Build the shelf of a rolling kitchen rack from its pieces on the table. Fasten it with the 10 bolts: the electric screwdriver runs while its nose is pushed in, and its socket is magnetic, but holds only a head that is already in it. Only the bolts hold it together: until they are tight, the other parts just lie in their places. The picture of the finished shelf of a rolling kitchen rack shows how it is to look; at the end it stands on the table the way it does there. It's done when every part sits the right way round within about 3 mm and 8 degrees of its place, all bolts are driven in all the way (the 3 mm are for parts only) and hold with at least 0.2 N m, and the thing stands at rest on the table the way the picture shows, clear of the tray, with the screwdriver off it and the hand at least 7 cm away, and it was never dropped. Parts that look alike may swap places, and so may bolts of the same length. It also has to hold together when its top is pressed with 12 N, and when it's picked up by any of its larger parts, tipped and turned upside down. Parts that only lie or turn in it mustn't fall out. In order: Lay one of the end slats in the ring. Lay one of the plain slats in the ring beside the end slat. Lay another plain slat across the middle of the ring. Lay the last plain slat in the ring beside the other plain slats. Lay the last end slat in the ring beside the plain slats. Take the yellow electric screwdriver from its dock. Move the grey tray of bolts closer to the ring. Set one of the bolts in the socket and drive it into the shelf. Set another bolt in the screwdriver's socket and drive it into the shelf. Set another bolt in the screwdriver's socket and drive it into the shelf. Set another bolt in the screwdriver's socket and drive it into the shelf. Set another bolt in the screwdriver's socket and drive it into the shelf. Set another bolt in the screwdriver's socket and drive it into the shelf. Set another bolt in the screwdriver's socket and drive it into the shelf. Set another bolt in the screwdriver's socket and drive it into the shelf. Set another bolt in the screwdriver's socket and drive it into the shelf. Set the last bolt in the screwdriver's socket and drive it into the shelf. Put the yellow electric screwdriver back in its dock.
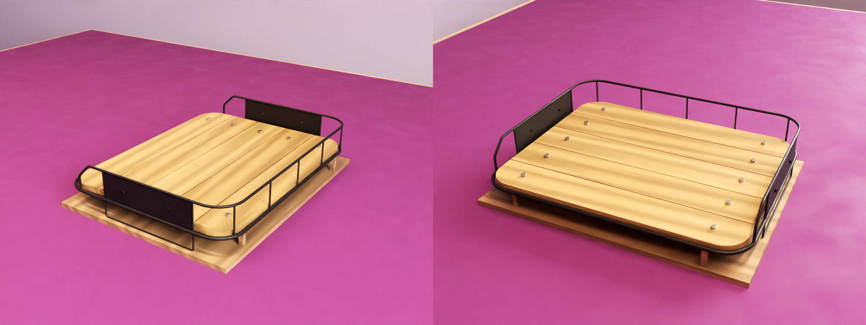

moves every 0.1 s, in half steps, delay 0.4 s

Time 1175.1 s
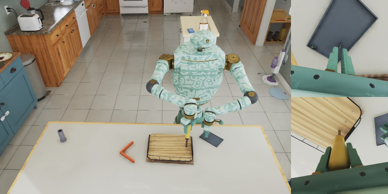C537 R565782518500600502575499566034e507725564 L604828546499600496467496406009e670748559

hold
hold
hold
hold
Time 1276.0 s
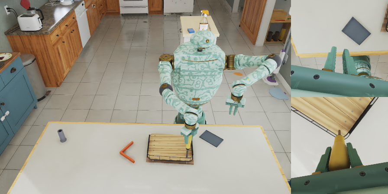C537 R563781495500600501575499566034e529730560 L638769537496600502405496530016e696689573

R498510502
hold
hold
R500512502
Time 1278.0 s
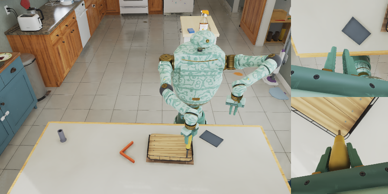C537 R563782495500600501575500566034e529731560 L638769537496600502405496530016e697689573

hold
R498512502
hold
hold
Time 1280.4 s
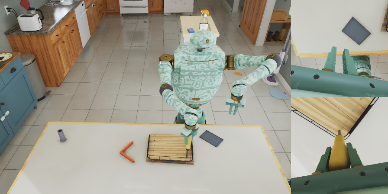C537 R563782495500600501575500566034e529731560 L638769537496600502405496530016e697689573

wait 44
R498508502
R498500502
R498486502500500500500
R498470504
R498446504
R498418504
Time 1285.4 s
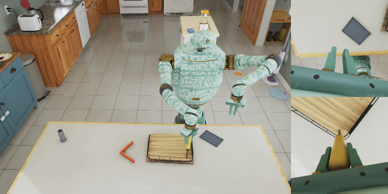C537 R563782495500600501575499566034e529731560 L638769537496600502405496530016e697689573

R485412507500504500500
R450434517500514500500
R417466530500522500500
R402482538500528500500
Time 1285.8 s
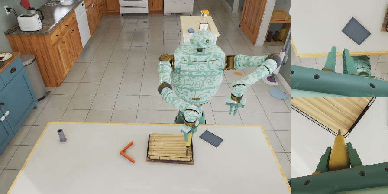C537 R562776496500600501575499566034e527728560 L638769537496600502405496530016e697689573

R399486542502528500500
R401484540502528500500
R404484537502530500500
R406486537502528500500
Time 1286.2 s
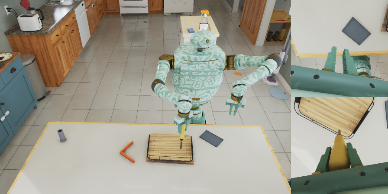C537 R550762500500600500582500557034e516722562 L638769537496600502405496530016e697689573

R408488537500528500500
R408488537500530500500
R408486537500528500500
R406484537500528500500
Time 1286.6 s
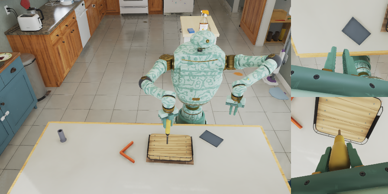C537 R531759507500600501592500540034e495721570 L638769537496600502405496530016e697689573

R406486537502530500500
R404488537502528500500
R404488535500528500500
R402486536500528500500
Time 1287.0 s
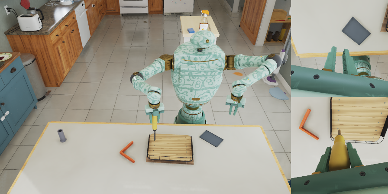C537 R508757515500600500599500517034e480719580 L638769537496600502405496530016e697689573

R404484537500528500500
R404484539500528500500
R404484539500528500500
R406486535500528500500
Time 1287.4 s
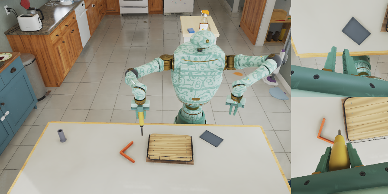C537 R486754522501600501600499495034e470718591 L638769537496600502405496530016e697689573

R408486533500528500500
R408486533500528502500
R410484533500528502500
R418486534500526500500
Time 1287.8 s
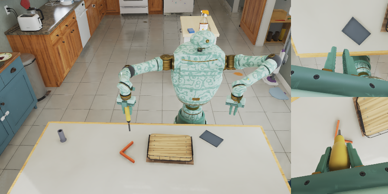C537 R467752529501600500597499476034e464716601 L638769537496600502405496530016e697689573

R431488531500522502500
R450492521500514502500
R471494513500508502500
R489496505
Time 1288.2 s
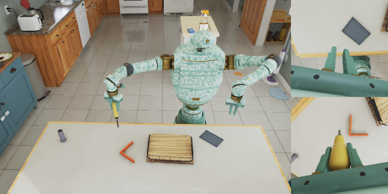C537 R444749536502600500588498453034e462715605 L638769537496600502405496530016e697689573

hold
R502496500500500500500
hold
hold
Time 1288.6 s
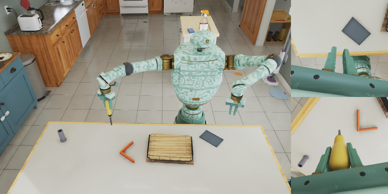C537 R434748540501600500583499445034e462714606 L638769537496600502405496530016e697689573

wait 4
B500497500
B500491500
B500484500
B500477500
B500471501
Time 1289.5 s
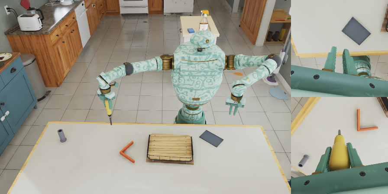C537 R434748540501600500583499444034e462714606 L638769537496600502405496530016e697689573

B500466501
R500498502 B500461501
B500457501
B500453500
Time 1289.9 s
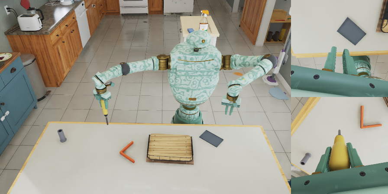C537 R425748541501600500583499444034e455714607 L630769537496600502405496530016e690689574

B500450500
B500447501
B501446501
B501446501
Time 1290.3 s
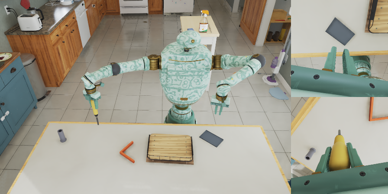C537 R410748541501600500583499445034e438714607 L615769538496600502405496530016e673689575

B500445501
B500447501
B500449501
B500452500
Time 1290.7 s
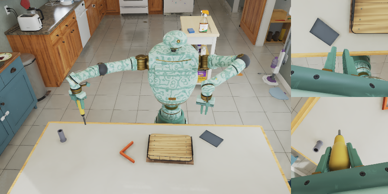C537 R384748542501600500583499445034e415714608 L589769540496600502405496530016e650689576

B500456500
B500459501
B500464501
B500470500
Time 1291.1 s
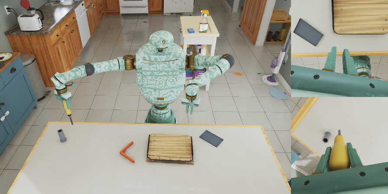C537 R361748543501600500584499445034e391714609 L566769541496600502405496529016e627689578

B500476500
B500482501
B500488500
hold
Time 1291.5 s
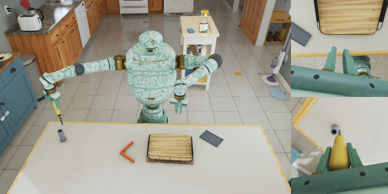C537 R344748544501600500584499445034e373714610 L548769542496600502404496529016e609689579

hold
hold
hold
hold
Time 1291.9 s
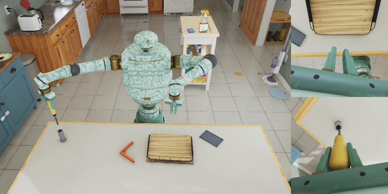C537 R337748544501600500584499445034e365714610 L542769543496600502404496529016e600689580

hold
hold
hold
hold
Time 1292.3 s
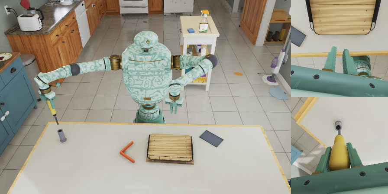C537 R337748544501600500584499445034e365714610 L542769543496600502404496529016e600689580

hold
hold
hold
hold
hold
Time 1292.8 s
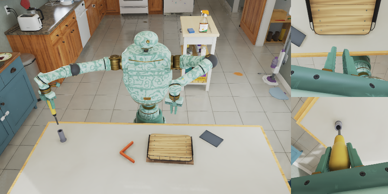C537 R337748544501600500584499445034e365714610 L542769543496600502404496529016e600689580

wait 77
R500504502
R500514504
R497528506
R495540506
R495546506
R496548504
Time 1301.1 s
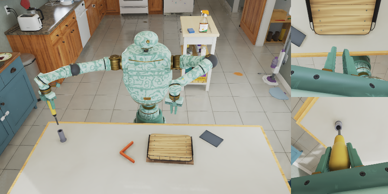C537 R337749544501600500584499445034e365715611 L542769543496600502404496529016e600689580

R498548502
R500550502
R500550502
R500548502
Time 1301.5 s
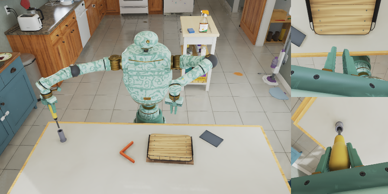C537 R336759545501600500584499445034e363718613 L542769543496600502404496529016e600689580

R500548502
R500550502
R502544502
R504532502
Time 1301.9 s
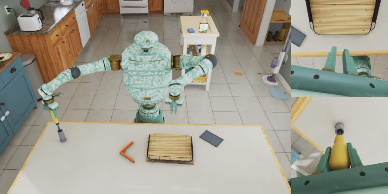C537 R336771545501600500584499445034e363722614 L542769543496600502404496529016e600689580

R504524502
R502520500
R500516500
R500514498
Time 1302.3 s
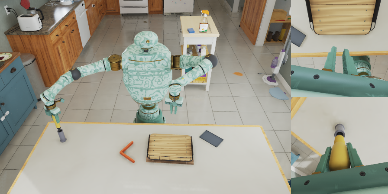C537 R336782545501600500584499445034e363726615 L542769543496600502404496529016e600689580

R500508500
hold
hold
hold
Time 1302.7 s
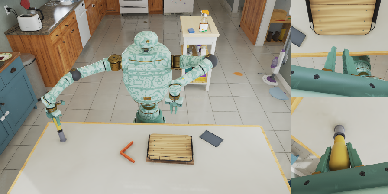C537 R336787545501600500584499445034e363728614 L542769543496600502404496529016e600689580

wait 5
R500500500500500500536
hold
hold
hold
R500498502
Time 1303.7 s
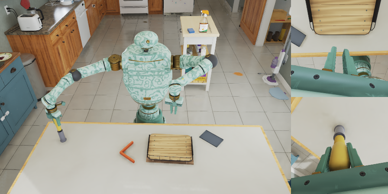C537 R336788545501600500584499445034e363728614 L542769543496600502404496529016e600689580

R502490502
R502482502
R502466502
R502450502
R502438500
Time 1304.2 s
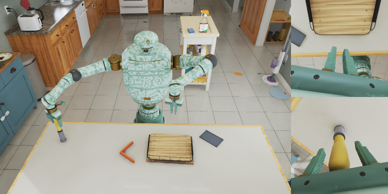C537 R336788545501600500584499445070e364728614 L542769543496600502404496529016e600689579

R500434498
R500438498
R500442500
R500456500
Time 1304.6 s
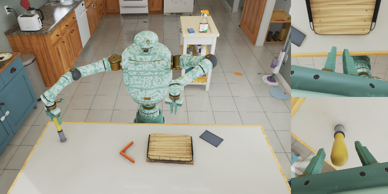C537 R336781545501600500584499445070e363726615 L542769543496600502404496529016e600689579

R500474502
R500488502
hold
hold
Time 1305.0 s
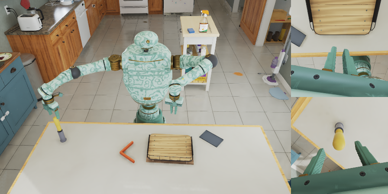C537 R336767545501600500584499445070e363722614 L542769543496600502404496529016e600689579

hold
hold
hold
hold
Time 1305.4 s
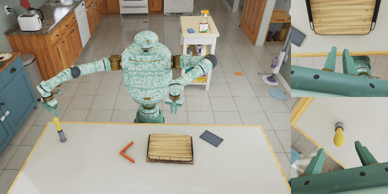C537 R336764545501600500584499445070e363721613 L542769543496600502404496529016e600689579

hold
hold
hold
hold
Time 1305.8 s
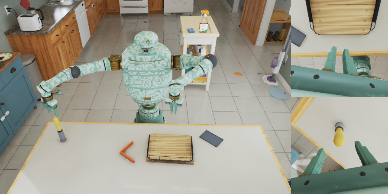C537 R336764545501600500584499445070e363721613 L542769543496600502404496529016e600689580

hold
hold
hold
hold
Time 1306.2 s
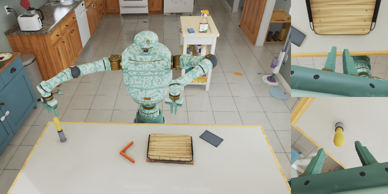C537 R336764545501600500584499445070e363721613 L542769543496600502404496529016e600689580

done
